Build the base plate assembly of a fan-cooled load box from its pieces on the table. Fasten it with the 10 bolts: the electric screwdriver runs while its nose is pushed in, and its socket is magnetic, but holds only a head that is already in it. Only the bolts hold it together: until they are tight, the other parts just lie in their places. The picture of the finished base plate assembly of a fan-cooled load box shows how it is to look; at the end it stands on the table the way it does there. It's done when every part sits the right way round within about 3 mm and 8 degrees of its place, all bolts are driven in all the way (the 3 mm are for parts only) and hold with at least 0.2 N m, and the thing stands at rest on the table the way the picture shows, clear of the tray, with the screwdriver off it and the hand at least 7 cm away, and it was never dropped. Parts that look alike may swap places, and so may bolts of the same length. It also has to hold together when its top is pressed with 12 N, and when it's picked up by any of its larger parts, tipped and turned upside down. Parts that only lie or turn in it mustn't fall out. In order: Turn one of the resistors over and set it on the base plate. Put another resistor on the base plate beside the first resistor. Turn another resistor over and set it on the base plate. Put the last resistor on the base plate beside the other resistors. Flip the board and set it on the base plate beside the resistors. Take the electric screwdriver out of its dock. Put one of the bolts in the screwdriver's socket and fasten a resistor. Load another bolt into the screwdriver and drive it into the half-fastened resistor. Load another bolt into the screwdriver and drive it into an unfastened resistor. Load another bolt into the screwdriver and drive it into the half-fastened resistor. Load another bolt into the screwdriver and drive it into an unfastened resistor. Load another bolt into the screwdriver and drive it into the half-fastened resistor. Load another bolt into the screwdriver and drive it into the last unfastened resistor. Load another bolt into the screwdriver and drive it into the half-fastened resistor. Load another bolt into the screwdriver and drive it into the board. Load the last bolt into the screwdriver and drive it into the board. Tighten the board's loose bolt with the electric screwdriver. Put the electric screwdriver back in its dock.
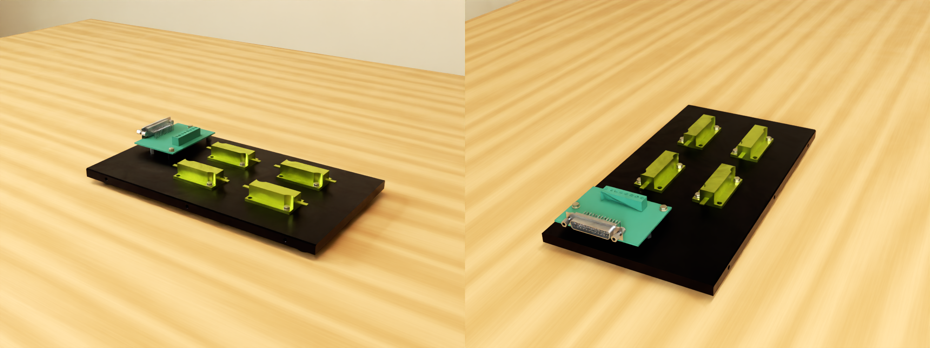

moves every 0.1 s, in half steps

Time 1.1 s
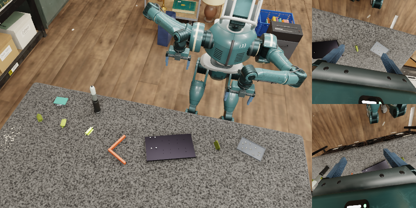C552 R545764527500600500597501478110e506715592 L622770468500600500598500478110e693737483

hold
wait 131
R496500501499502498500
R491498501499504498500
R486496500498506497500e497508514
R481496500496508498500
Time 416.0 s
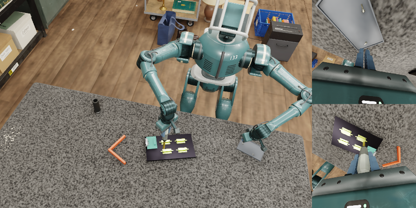C552 R526789429500600500427500432027e500727499 L646832446490594533404500473006e711755464

L498512501
hold
L500500500
hold
hold
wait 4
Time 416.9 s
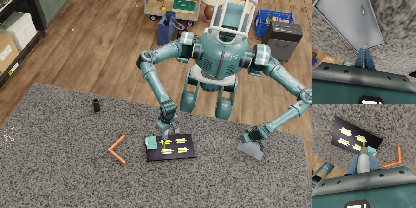C552 R526789429501600500427500432027e500727499 L646834446490594533404500472006e711756464

hold
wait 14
R500500500 L500502500
R501506504 L500510500
R500514507 L501516502
R499516506 L501516502
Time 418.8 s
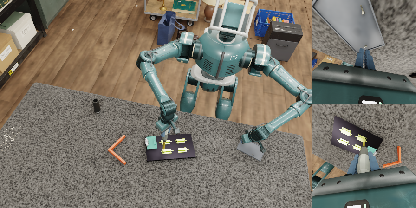C552 R526790429500600500427500432027e499728499 L646835446490594533404500472006e711756464

R499512503 L501514502
R500508500 L503512501
R500506500 L502510499
R500504500 L502506499
L500504500
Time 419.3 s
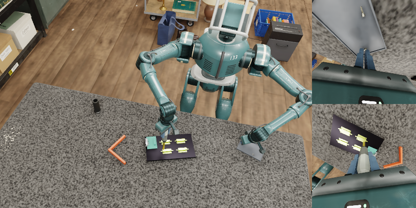C552 R526793429501600500427500432027e499729499 L646838446490594533404500472006e710758464

R500500500
hold
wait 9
L500502500501500502497
R500502500
R500506500 L500502500500500500500
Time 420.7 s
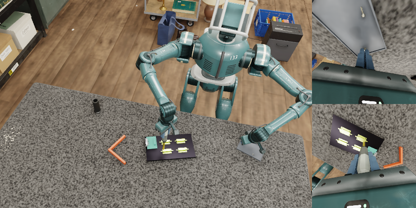C552 R526794430501600500427500432027e499729499 L646838446490594533404500472000e710758464

R500510500
R500510500
R501512502
R501514502
L501502502500500500497
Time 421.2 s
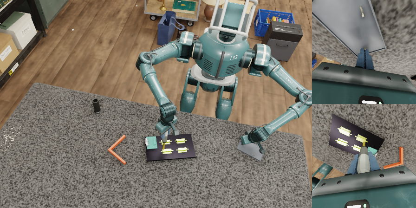C552 R526795430500600499427500432027e499730499 L646838446490594533404500472002e710758464

R500512500
hold
L500502500500500500504
hold
hold
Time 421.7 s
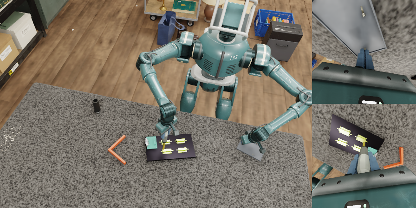C552 R526795430500600500427500432027e499730499 L646838446490594533404499472002e710758464

hold
R500512500
L500492500
L500480500
L491464497500508507500
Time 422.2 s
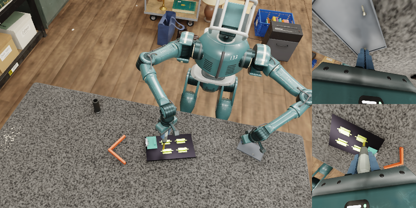C552 R526795430500600500427500432027e499730499 L646836446490594533404499472002e711757464

R500512500 L481452496500520514500
L461456495495536529500
L443468494491552544500
R500512500 L432478495485564553500
L425482495481566558500
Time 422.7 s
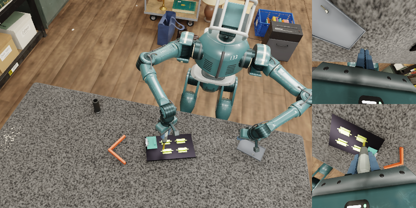C552 R526796430500600500427500432027e499730499 L635827445474591534406469511002e711757464

L423482493476566559500
L428482492472564559500
R498512501 L428480492465562559500
L428482492460560560500e485524495
L426482493456558557500
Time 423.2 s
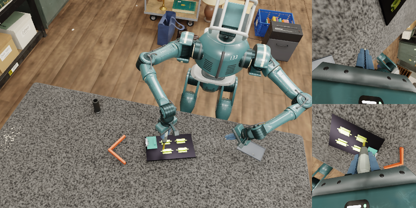C552 R526796430500600500427500432027e499730499 L615822443447578533457442569002e707764463

R500512500 L426482496454556557500
L427480495449552557500
R500512500 L429478494445548558500
R500514500 L429480494446542552500
L430482498450534545500
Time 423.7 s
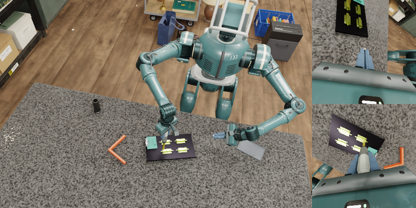C552 R526796430500600500427500432027e499730499 L595816442426560530520477595002e701774463

L431486507463524531500
L435490514479512516500
L447494514493504507500
L463498510
L483500504500500500500
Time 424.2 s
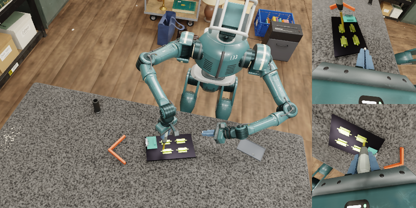C552 R526796430500600500427500432027e499730498 L581813444420553529533498594002e692779460

hold
L500502500
L500502500500500500500
hold
hold
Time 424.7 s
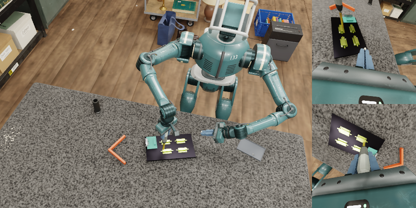C552 R526796430500600500427500431027e499730498 L579813445420553529533498594002e692779460

hold
hold
hold
hold
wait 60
R498504501
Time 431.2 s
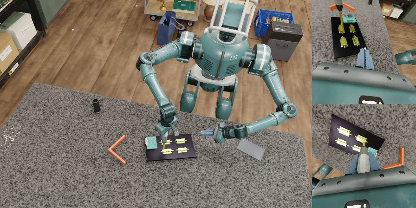C552 R526796430500600500427500432027e499730498 L579813445420553529533498594002e692779460

R498494501
R498472504
R499448506
R514424507
R533422510
